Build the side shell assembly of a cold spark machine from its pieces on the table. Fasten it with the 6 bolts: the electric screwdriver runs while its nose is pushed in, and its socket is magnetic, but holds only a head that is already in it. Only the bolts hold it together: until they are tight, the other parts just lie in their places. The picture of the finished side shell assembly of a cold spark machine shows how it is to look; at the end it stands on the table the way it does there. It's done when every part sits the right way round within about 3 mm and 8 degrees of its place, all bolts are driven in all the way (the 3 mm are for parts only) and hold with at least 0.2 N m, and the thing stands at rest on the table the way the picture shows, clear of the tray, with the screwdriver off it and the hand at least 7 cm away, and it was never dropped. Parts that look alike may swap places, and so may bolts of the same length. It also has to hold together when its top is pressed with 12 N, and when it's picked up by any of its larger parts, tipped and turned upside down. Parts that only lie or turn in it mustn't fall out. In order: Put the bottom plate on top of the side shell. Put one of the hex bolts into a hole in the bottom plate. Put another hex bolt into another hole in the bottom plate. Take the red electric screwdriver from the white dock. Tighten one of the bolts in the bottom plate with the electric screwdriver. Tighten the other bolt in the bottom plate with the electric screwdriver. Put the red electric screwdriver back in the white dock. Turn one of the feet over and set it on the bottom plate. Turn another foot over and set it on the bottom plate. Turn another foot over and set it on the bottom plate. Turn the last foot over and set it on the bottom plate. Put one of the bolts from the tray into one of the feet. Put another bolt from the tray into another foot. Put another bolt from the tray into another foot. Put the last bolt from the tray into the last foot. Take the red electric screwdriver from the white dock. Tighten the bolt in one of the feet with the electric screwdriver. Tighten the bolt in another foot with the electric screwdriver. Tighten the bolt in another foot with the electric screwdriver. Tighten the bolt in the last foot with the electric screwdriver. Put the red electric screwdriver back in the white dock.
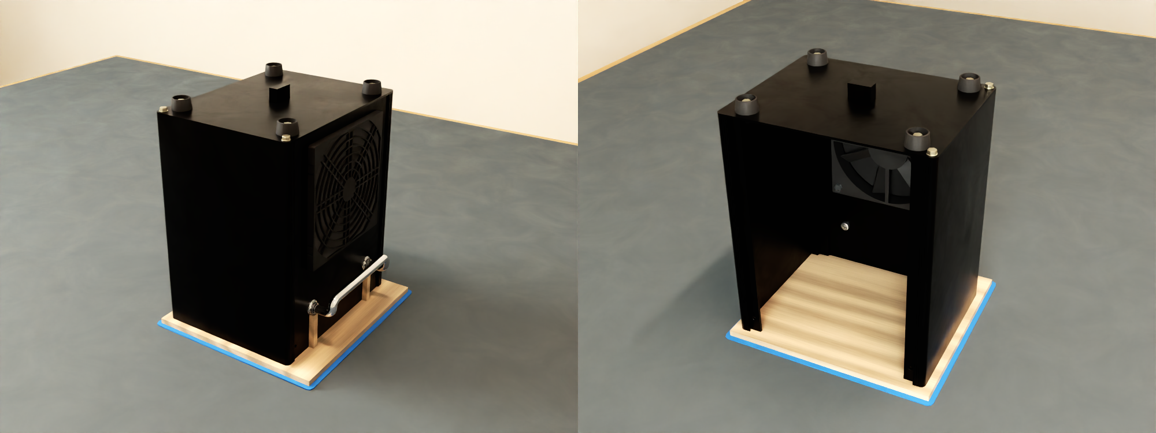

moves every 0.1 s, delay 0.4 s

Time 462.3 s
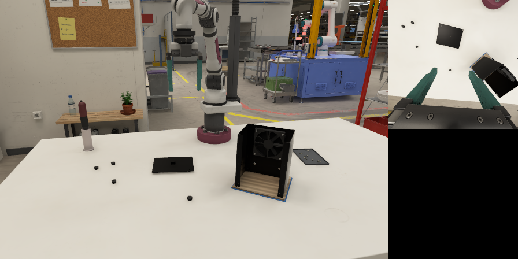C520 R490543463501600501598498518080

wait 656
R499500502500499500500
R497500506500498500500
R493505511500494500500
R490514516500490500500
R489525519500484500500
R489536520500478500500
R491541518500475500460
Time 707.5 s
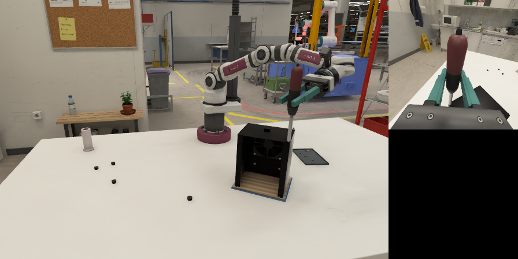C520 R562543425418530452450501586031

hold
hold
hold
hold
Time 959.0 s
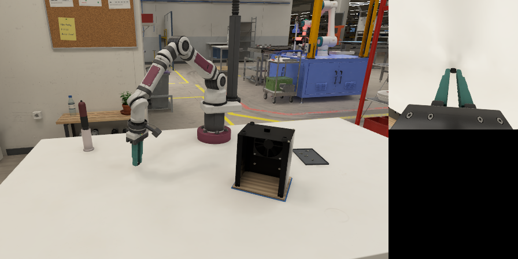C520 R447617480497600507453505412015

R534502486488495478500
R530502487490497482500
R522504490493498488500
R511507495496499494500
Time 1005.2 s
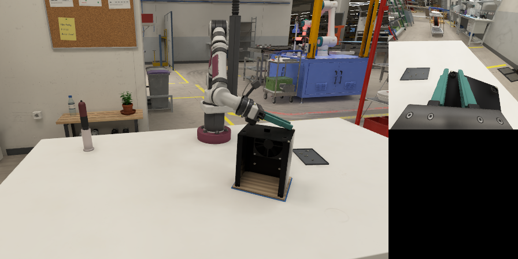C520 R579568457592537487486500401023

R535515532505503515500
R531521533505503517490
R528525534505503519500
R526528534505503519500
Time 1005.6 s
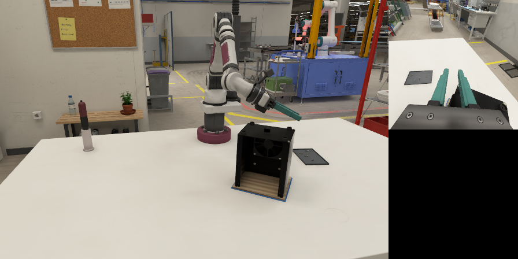C520 R591565465586550486484501401023

R523529533506503518500
R520528531506503517500
R516527528505503516500
R514525526504502515500
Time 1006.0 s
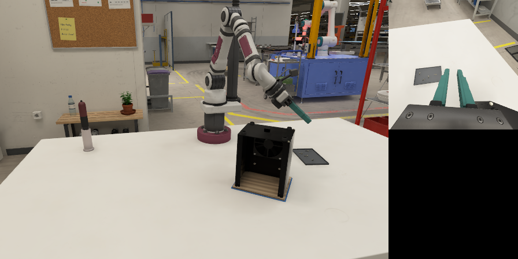C520 R605575479569571487478503402013

R514524526504502514500
R514526527505503514500
R516529530505504515500
R517532532505503515500
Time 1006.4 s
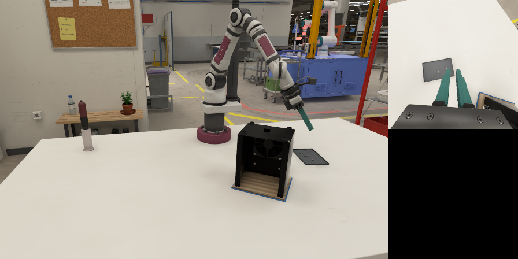C520 R613588492548587490473503404013

R517533532504503514500
R516532531504503512500
R514528526503502509500
R510524519502501505500
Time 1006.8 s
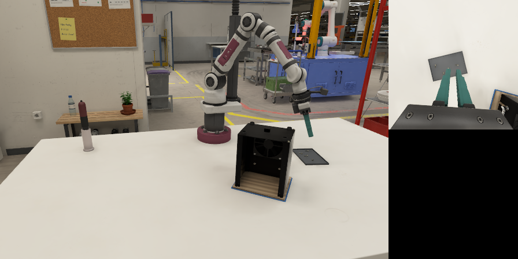C520 R619600505527596494469503405013

R504518510
R501512503501500500500
R500506500
hold
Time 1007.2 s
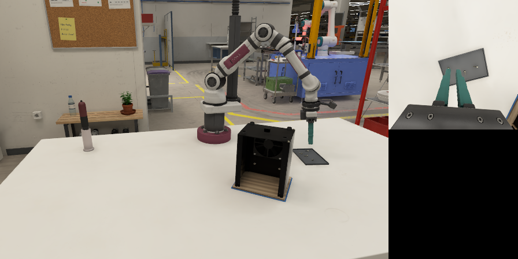C520 R626613517510599497465501406013

hold
hold
hold
hold
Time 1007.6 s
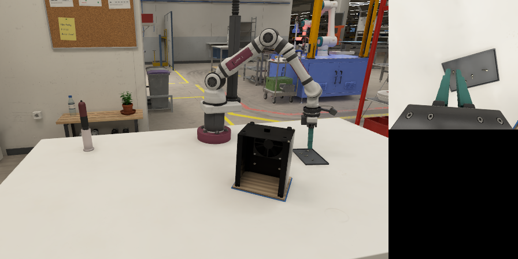C520 R626618518509600498465501406013

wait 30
R501503500
R501507500
R501508500
R500508500
R500507500
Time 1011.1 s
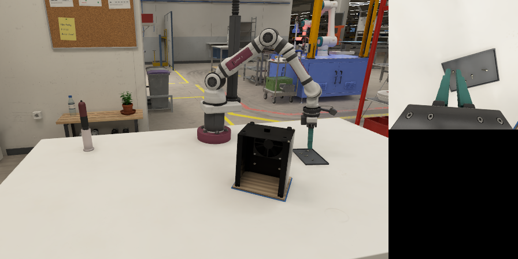C520 R626618518509600498465502406013

R500504500
R500502500
hold
hold
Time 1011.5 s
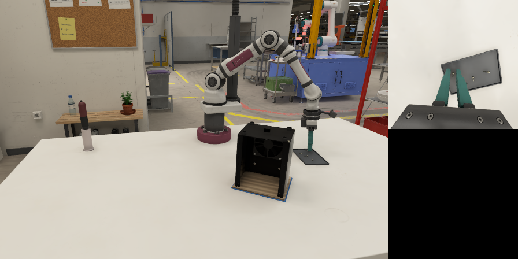C520 R627621518509600498465502406013

hold
hold
hold
hold
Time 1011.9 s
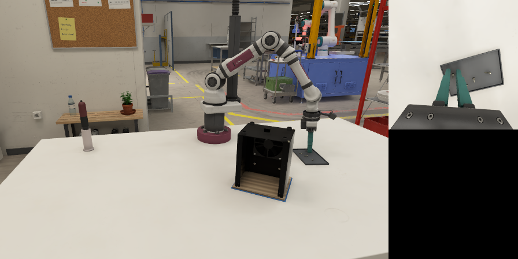C520 R627622518509600498465502406013

R501500500500500500487
hold
hold
hold
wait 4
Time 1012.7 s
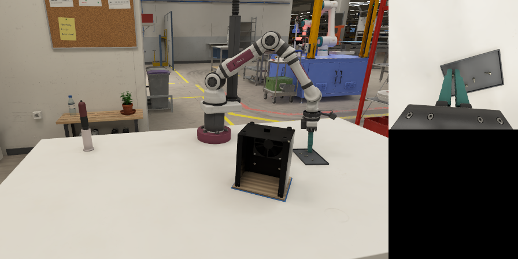C520 R627622518509600498465502406006

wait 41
R500496500
R500490499
R497481495500499499500
R492472488500498496500
R487467482499498493500
R484464477498498490500
R482461474498497488500
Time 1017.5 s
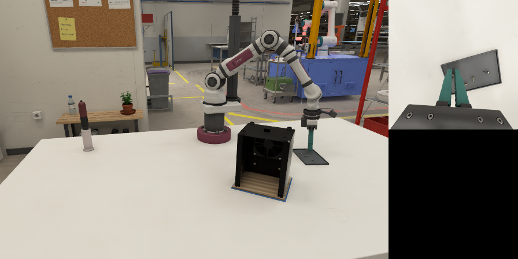C520 R627619518510600498465502406006

R480459472498496486500
R480461472498496485500
R481464474498496485500
R482465474497496484500
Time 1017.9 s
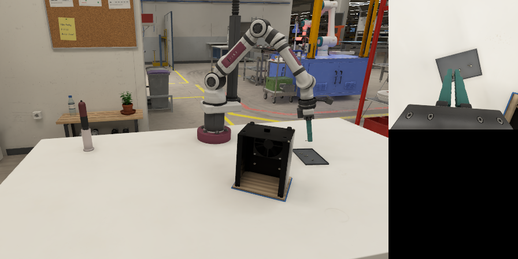C520 R620602508525597497470505405006

R482465473497496483500
R480465471497496482500
R476465468497495481500
R474468465497495480500
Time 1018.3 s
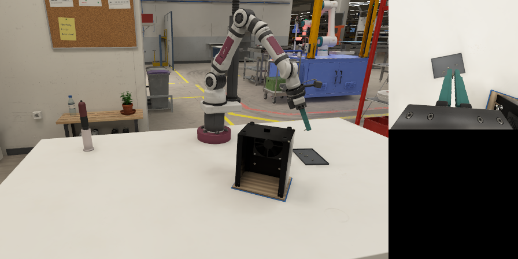C520 R612585497548588497477508403006

R473472463496495479500
R472476461496496479500
R472481460497496480500
R472486458497496481500
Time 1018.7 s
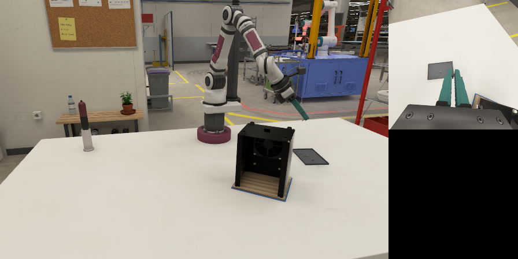C520 R602570483571571498487510401006

R472492456497496481500
R471497455497496482500
R469500456497497483500
R469504457497498484500
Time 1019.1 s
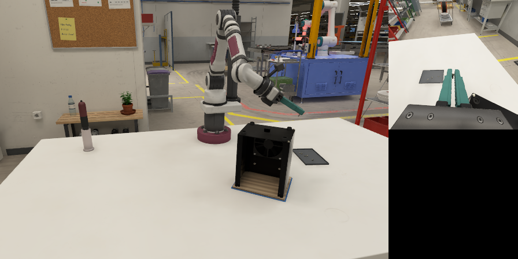C520 R589561467588547501497508400006

R469507458497498485500
R473508464498498488500
R479508472499500491500
R487509481499501494500
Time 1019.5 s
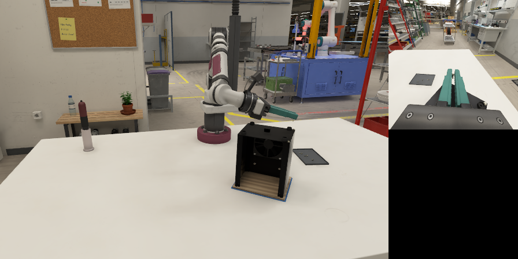C520 R578560450596526505504505400006

R494509491
R499507498
R501504500
hold
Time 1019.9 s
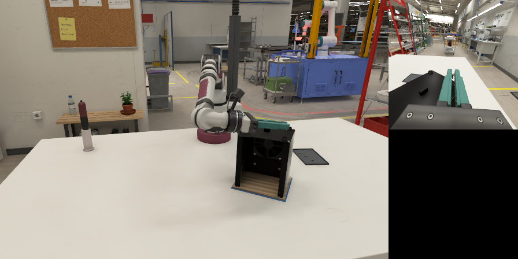C520 R567564435599510508508501400006

hold
hold
hold
hold
